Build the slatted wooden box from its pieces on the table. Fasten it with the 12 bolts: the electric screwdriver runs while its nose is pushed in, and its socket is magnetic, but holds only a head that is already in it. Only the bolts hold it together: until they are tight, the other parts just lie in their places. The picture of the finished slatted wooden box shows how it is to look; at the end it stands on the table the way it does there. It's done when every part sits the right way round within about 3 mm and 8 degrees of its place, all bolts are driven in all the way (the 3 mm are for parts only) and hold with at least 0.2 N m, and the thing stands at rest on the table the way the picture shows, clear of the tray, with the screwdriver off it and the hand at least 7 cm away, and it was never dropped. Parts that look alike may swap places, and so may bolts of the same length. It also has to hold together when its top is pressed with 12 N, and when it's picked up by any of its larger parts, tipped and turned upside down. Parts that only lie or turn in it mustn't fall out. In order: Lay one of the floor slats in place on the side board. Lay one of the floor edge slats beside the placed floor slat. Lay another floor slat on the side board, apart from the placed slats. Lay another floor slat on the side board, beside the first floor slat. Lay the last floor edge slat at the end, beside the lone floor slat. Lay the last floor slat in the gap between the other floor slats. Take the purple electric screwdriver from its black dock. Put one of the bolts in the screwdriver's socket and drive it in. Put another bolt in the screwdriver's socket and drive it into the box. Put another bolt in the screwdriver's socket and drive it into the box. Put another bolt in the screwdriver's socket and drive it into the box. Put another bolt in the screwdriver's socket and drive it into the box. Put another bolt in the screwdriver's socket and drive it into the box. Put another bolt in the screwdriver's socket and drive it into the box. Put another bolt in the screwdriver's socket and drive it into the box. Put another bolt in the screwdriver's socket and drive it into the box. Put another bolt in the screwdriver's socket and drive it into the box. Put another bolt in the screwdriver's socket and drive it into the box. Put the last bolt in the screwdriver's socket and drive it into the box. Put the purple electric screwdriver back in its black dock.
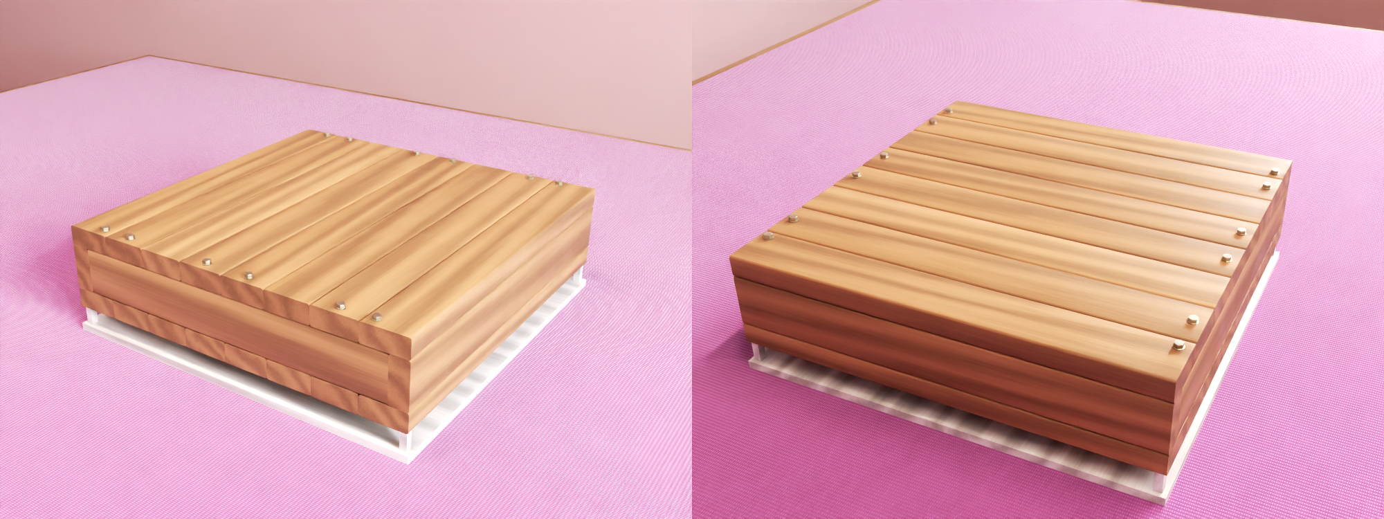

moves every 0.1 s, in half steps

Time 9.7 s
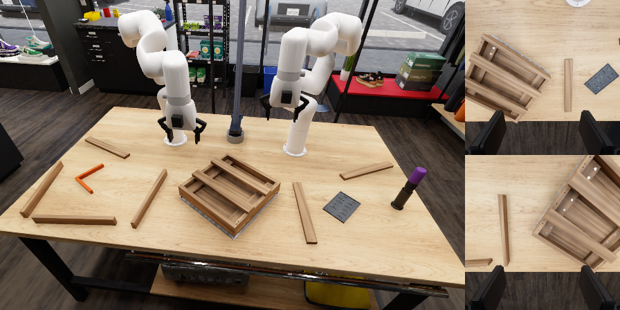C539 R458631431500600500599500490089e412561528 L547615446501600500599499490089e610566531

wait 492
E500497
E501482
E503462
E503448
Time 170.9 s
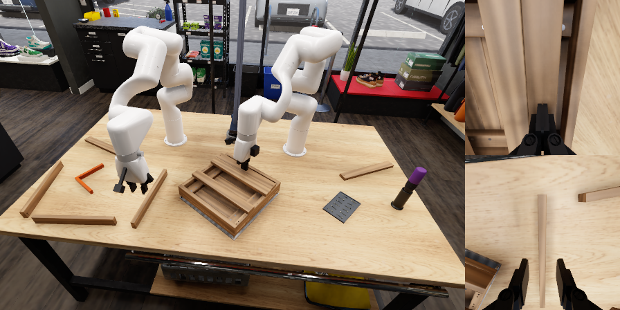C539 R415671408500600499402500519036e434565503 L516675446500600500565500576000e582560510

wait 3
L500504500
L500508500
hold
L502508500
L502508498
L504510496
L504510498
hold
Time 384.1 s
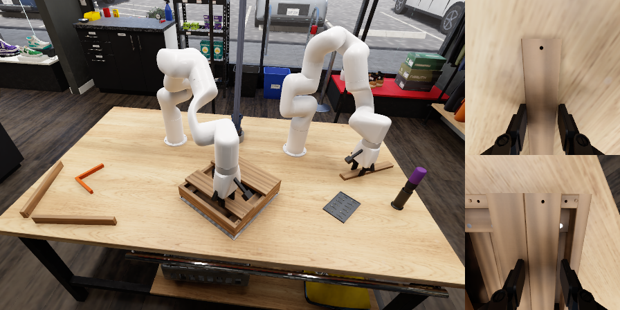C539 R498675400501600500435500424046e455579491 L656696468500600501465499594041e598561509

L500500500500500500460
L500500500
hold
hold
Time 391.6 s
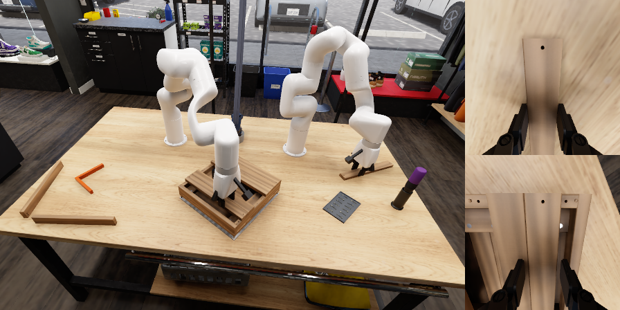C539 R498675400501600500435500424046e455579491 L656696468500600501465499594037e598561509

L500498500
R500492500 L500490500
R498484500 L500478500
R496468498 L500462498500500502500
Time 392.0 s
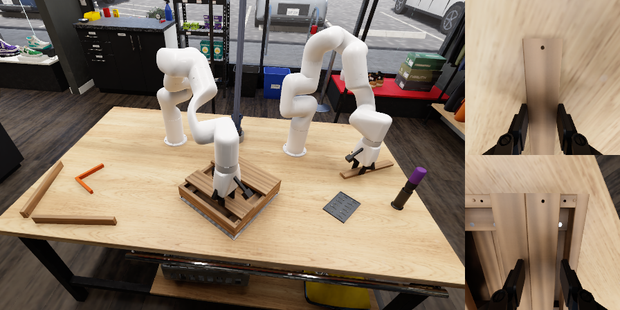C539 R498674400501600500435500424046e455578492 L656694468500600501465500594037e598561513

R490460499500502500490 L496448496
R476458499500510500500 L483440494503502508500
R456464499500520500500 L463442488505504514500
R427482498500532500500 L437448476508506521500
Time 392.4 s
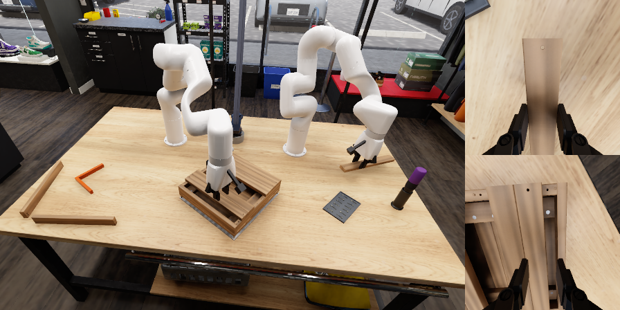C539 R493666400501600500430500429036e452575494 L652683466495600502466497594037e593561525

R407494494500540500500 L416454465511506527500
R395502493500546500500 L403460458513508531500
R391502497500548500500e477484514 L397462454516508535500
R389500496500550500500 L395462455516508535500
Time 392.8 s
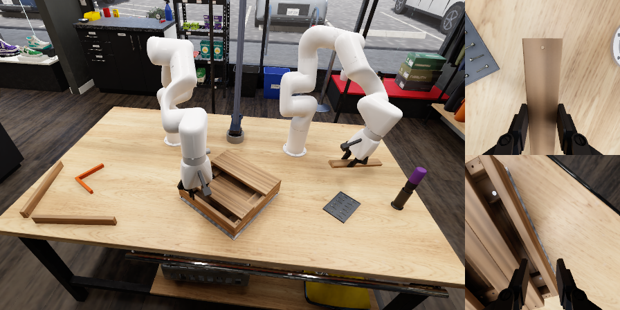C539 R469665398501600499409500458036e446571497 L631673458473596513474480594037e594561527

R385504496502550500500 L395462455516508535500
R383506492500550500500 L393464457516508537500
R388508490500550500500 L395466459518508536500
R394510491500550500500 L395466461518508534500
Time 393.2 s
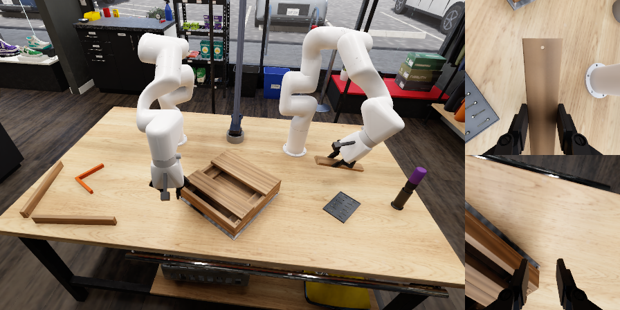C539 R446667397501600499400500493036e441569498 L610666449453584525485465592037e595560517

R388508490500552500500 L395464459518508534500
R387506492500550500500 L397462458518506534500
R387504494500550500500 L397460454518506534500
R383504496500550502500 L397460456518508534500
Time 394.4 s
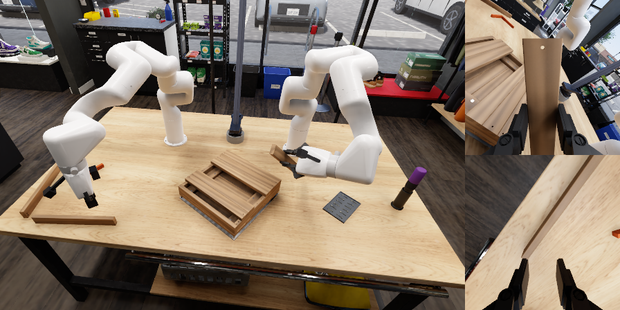C539 R375670392500600500449500586036e430578481 L551643425422525557531437571037e587570475

R386500490500550500500 L462484486507500513500
R391502491500548500500 L481494494
R394506491500548500500e455548458 L492498497502500502500
R403504494498544500500 L500500498
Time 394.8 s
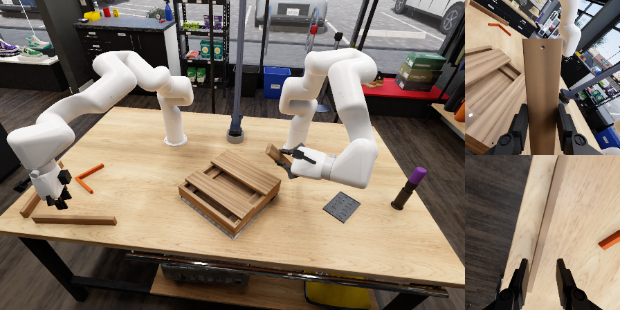C539 R354671391500600500478500598036e420587472 L547642423421521558534436569037e586571473

R415506497498538500500
R436504499498528500500
R458504498500518500500
R480502498
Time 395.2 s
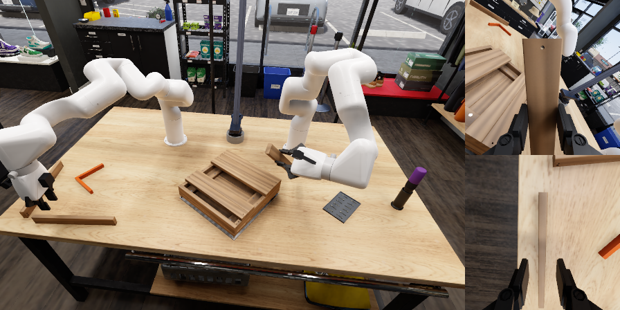C539 R340672390500600500500500600036e412594468 L547642423421521558534436569037e586572473

hold
hold
hold
hold
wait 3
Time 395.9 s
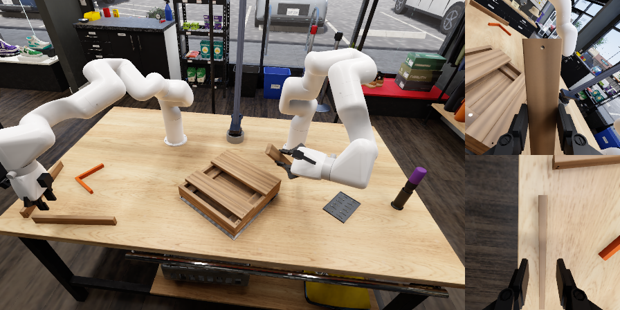C539 R340672390500600500500500600036e412594468 L547642423421521558534436569037e586572473

hold
R500500500500502500500
hold
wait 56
L492502501498504496500
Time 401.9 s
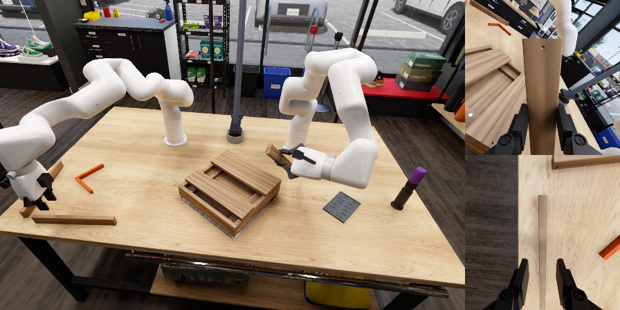C539 R340672390500600500501500600036e412594468 L547642423421521558534436569037e586572473

L478506504493508491500
L457510509484516480500
L439518512475522470500
L419524516464530462500
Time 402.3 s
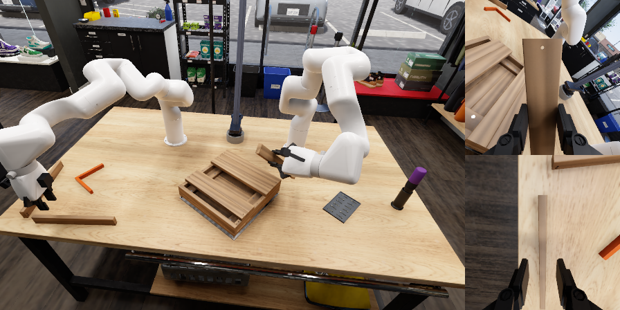C539 R340672390500600500501500600036e412594468 L541644424428533562533438571037e583570476

L404530520455534456500
L394532521447538455500
L396536521443538458500
L394534521440538462500
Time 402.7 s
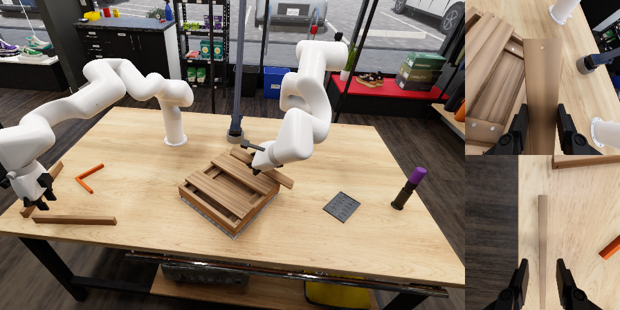C539 R340672390500600500501500600036e412595468 L520651429464573557537455581037e576566486

L393530519438538468500
L397528517437538472500
L403530516437536476500
L413534513444532484500
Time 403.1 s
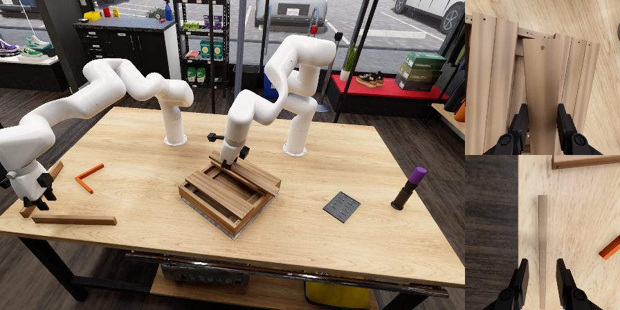C539 R340672390500600500501500600036e412595468 L501657432491595531551478583037e570565493

L425540510453526489500
L448544507467518493500
L468542505480510498500
L490534499490504499500
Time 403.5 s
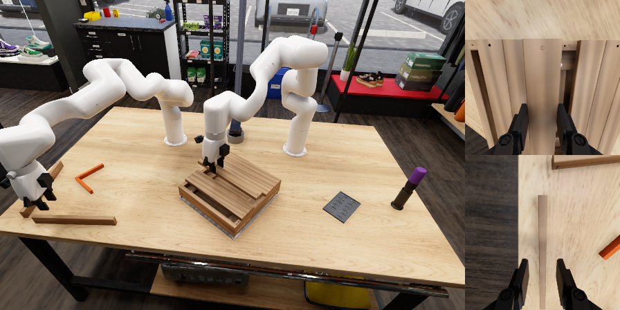C539 R340672390500600500501500600036e412594468 L486666434500600502565498576037e565566494

L500526500
L500512500
hold
hold
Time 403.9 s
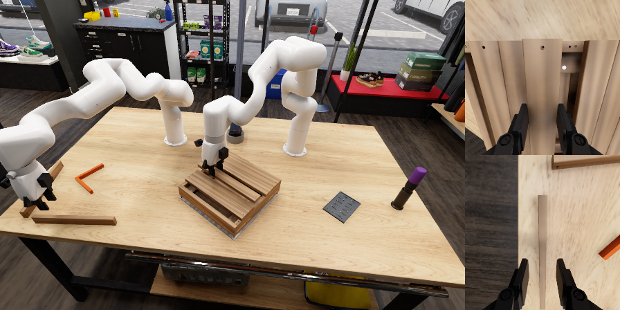C539 R340672390500600500501500600036e412594468 L486669434501600500565499576037e564567493

hold
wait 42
L504500504
L509502507
L516506516
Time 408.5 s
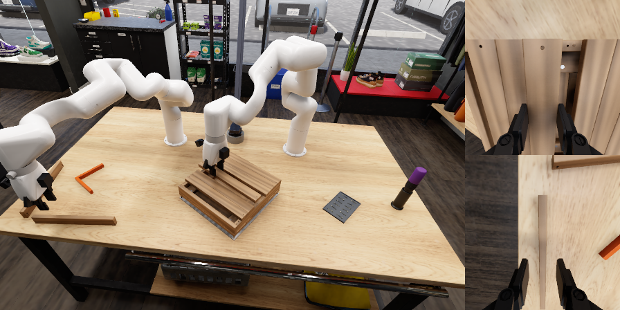C539 R340672390500600500501500600036e412594468 L487669434501600500565499576037e565566494

L525510528
L525514530
L518520522
L511522513
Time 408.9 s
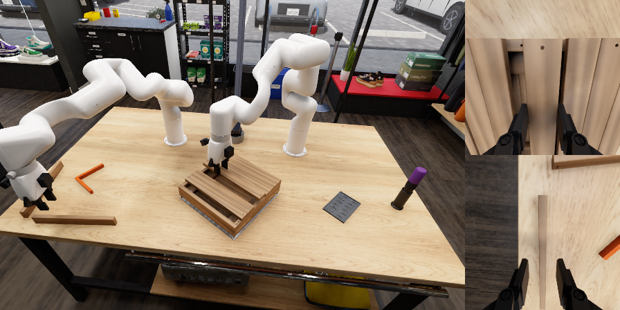C539 R340672390500600500501500600036e412595468 L492672440500600500565500576037e568564497

L507520509
L503514506
L502510504
hold
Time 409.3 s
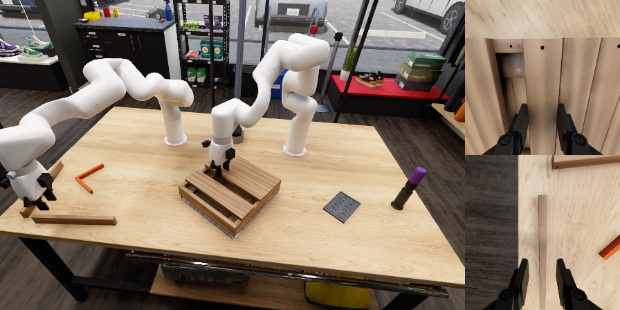C539 R340672390500600500501500600036e412594468 L493675441501600501565499576037e568565497

hold
hold
hold
hold
hold
hold
hold
hold
L500502502498500500500
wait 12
L502504504
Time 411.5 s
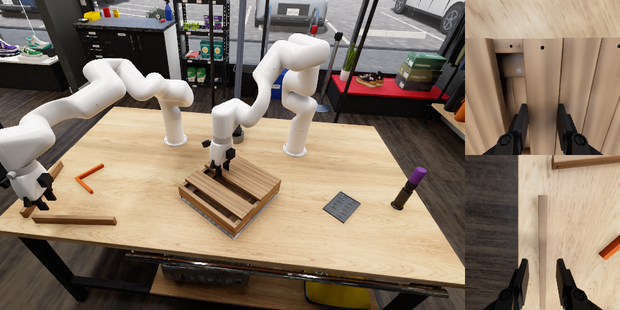C539 R340672390500600500501500600036e412594468 L493675441500600500565500576037e568564497

L503504506
hold
hold
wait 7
L503504506
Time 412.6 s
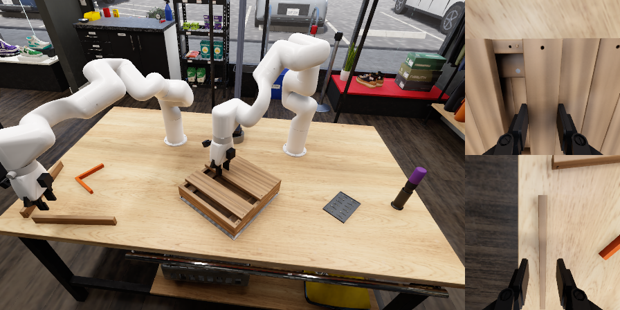C539 R340672390500600500501500600036e412594468 L493675441500600500565500576037e568564497

hold
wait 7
L501504506502500498515
L501506506502500498509
hold
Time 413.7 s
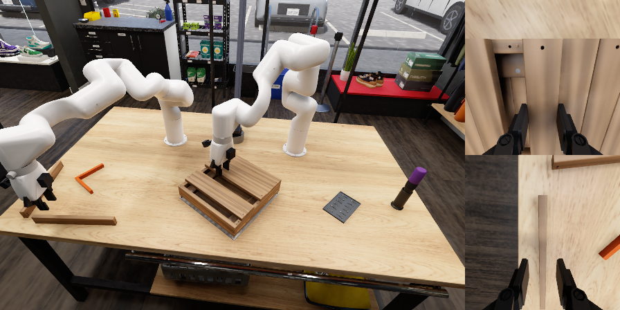C539 R340672390500600500501500600036e412594468 L493675441500600500565500576037e568564497

L502506504500500500500
L502504502
hold
hold
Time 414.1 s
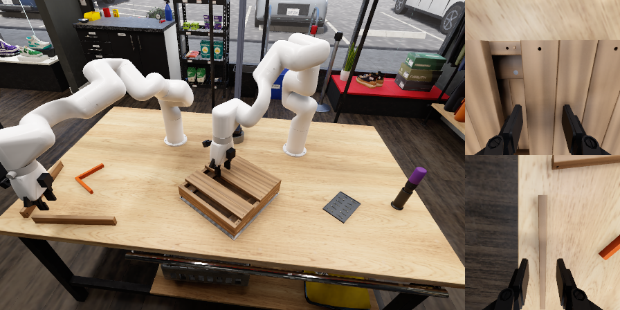C539 R340672390500600500501500600036e412594468 L493676442500600500565500576052e568564497

hold
hold
hold
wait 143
R506506499
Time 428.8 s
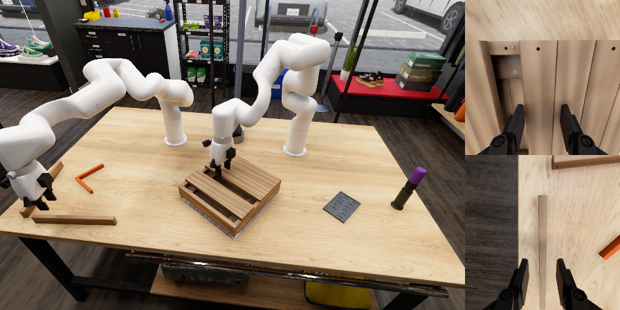C539 R340672390500600500501500600036e412594468 L493676442501600501565499576047e568564497

R518514500
R540532500
R561550502
R565562503
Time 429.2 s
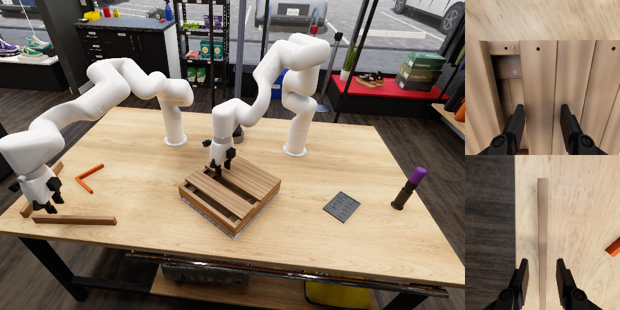C539 R347678390500600500501500600036e416593468 L493676442501600501565499576047e568564497

R552562501
R528552499
R516548500
R506538501e509516489
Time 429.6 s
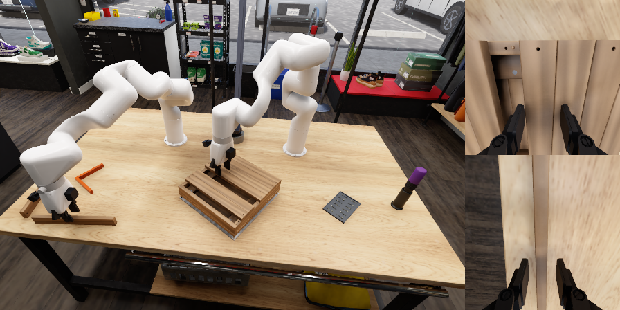C539 R354688391500600500501500600036e421594467 L493676442501600501565499576047e568564497

R500522498
R498512498
R500504498
hold
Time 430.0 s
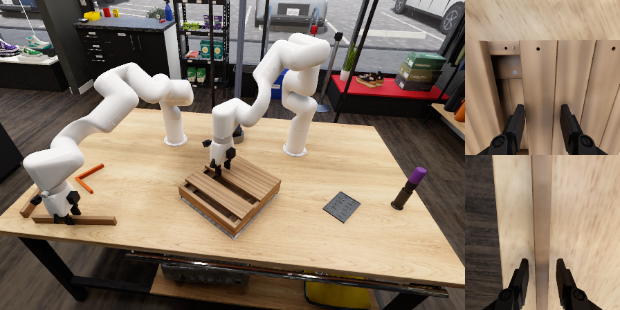C539 R354693390500600500501500600036e421596466 L493676442501600501565499576047e568564497

hold
R500500500500500502464
hold
R500500500500500500500
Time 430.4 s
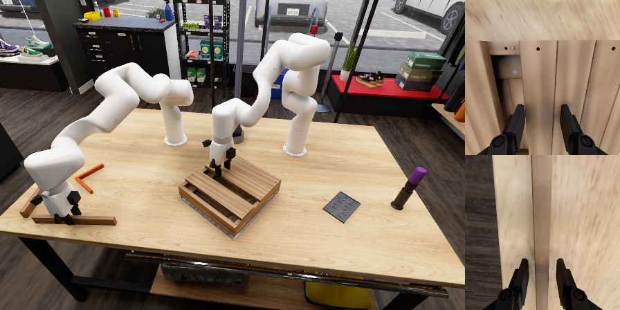C539 R355693390499600500501500600036e422596466 L493676442501600501565499576047e568564497

hold
hold
hold
hold
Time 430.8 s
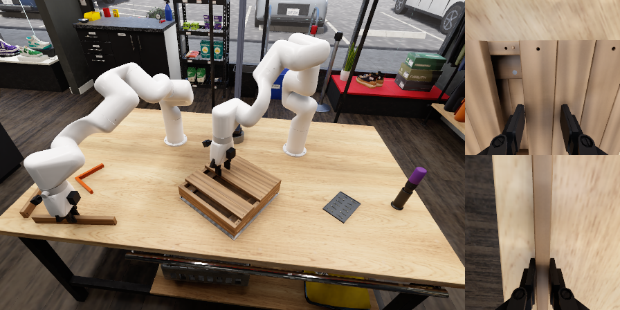C539 R354693390499600500501500600016e422596466 L493676442501600501565499576047e568564497

hold
hold
hold
hold
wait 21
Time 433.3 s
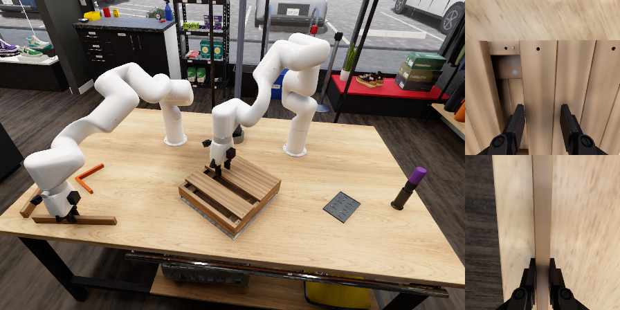C539 R354693390499600500501500600015e422596466 L493676442501600501565499576047e568564497

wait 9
R500494500
R500484500 L500502498
R500466500 L500496498
R502452500498498500500 L500488496
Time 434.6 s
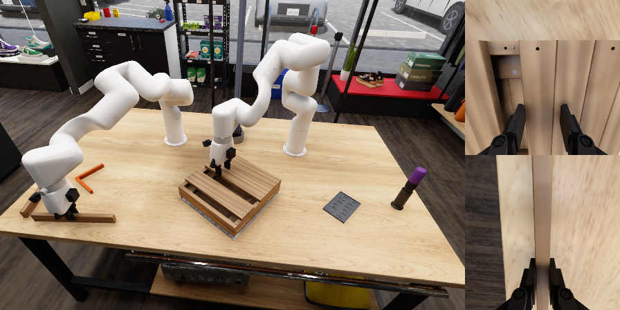C539 R355688391500600499501501600015e422595467 L493676442501600501565499576046e568564497

R516444502496492500500 L498474496
R533440509494484501500 L498460496500498500510
R560444512490472499500 L502454496502488498500
R578456516486462497500 L510456495506476495500
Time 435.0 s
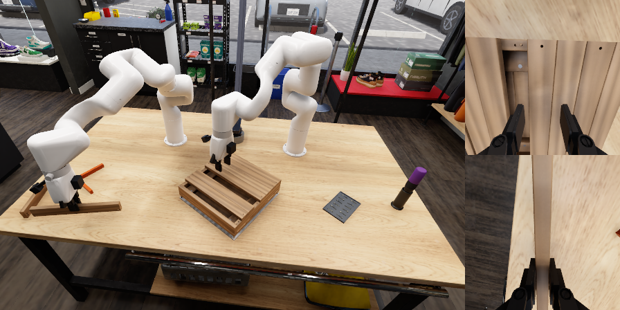C539 R363677392500600493486507599015e426585474 L493668442501600501560498580050e571563499

R595468520483456496500 L515456490510460495500
R603470523483452494500 L521458490515446492500
R607472525483450494500 L527462487519436492500
R605474527483450492500 L529464485521430494500
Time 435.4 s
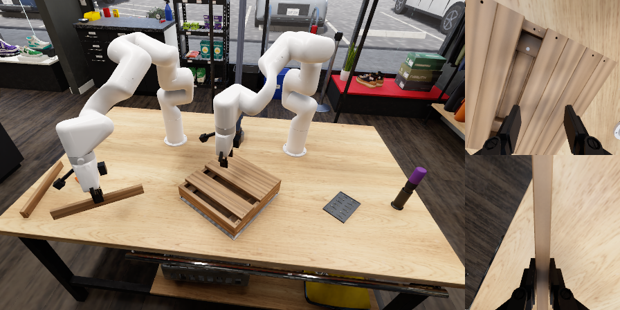C539 R385671397508598482453520586015e429571490 L498659439503599512525487596056e572563499

R607468523483450488500 L530466483522426496500
R607464523484448486500 L526466483522424500500
R609466521486448485500 L526466483523426504500
R605468521488450485500 L527466485523428506500
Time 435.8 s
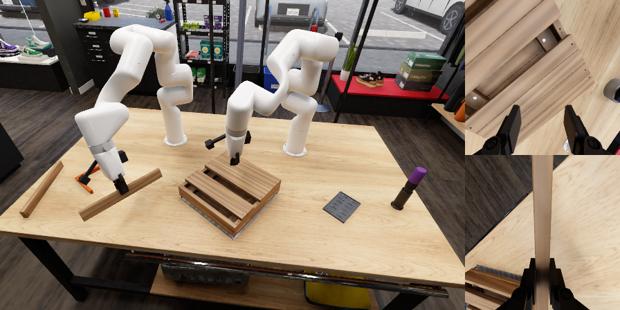C539 R407664402525594477428534561015e426564505 L504652436492596527473472592056e575563498

R611468523490448483500 L529466485523426508500
R605468523490450481500 L528466483521426512500
R605468525492450481500 L526466483518426514500
R608470531494450481500 L524464483516428516500
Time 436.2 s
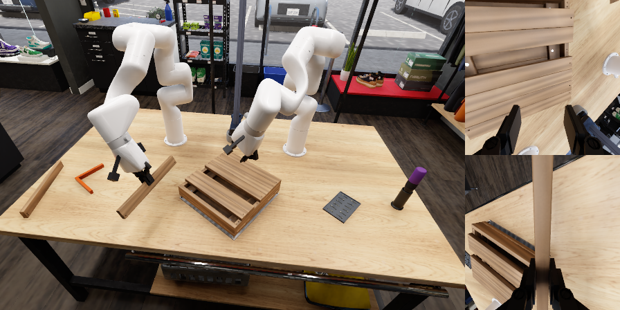C539 R426659407541589483417545534015e424562512 L509646433472591530437459566056e581561502

R612466531496448478500 L527464485514426517500
R610464529498448478500 L530464481510426519500
R603466523500450478500 L528464481506428521500e561500562
R607470525500450478500 L528468481504426522500
